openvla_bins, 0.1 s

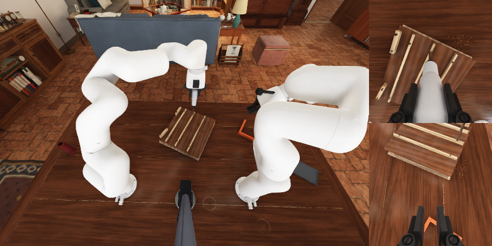R 370 -76 733, -64 44 63, 3 -81 59, 17. L 61 -178 801, 0 59 81, 100 2 -2, 34. Camera 799, 0 -59 -81

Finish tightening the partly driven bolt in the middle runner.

128 128 128 128 128 128 48 128 128 128 128 128 128 0
